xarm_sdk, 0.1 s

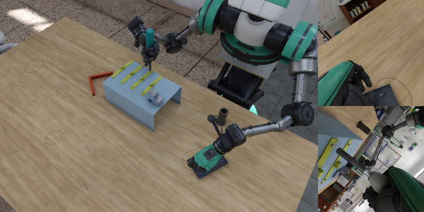R 505 -290 254, 91 40 -11, -42 90 -15, 0, tips 16 51 120, 24 46 124, 5 37 118, -10 39 72, -22 38 70. L 676 94 44, -7 -21 -97, -95 31 0, 2, tips 18 -34 106, 18 -60 108, 7 -43 74, -10 -40 66, -21 -39 59. Base. Camera 1146 260 1013, -50 -38 -78, -60 80 -1
right.set_servo_cartesian([505.4, -290.1, 254.2, -125.7, 79.5, -101.2])
right.set_gripper_position(0)
right.move_thumb(15.5, 50.5, 120.1)
right.move_index(23.6, 45.7, 124.1)
right.move_middle(4.8, 36.9, 118.5)
right.move_ring(-9.6, 39.1, 72.3)
right.move_little(-22.1, 37.5, 69.6)
left.set_servo_cartesian([675.9, 93.7, 43.6, 179.9, -13.0, -108.1])
left.set_gripper_position(18)
left.move_thumb(17.7, -34.5, 106.2)
left.move_index(18.3, -59.9, 108.2)
left.move_middle(6.6, -43.1, 74.0)
left.move_ring(-10.0, -40.0, 66.0)
left.move_little(-21.5, -39.2, 59.4)
base.move(0.0, 0.0, 0.0)

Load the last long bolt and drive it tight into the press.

right.set_servo_cartesian([505.6, -290.1, 259.0, -127.0, 79.3, -102.5])
right.move_thumb(29.5, 75.5, 104.1)
right.move_index(14.0, 21.2, 108.6)
right.move_middle(3.9, 31.6, 114.3)
right.move_ring(-9.6, 40.2, 65.6)
right.move_little(-20.5, 39.2, 59.7)
left.set_servo_cartesian([675.6, 93.7, 43.3, 179.8, -13.1, -108.1])
left.set_gripper_position(16)
left.move_index(18.2, -59.4, 108.1)
left.move_middle(6.6, -43.2, 73.8)
left.move_ring(-10.0, -40.0, 65.9)
left.move_little(-21.2, -38.6, 59.5)
base.move(0.0, -0.1, 0.0)
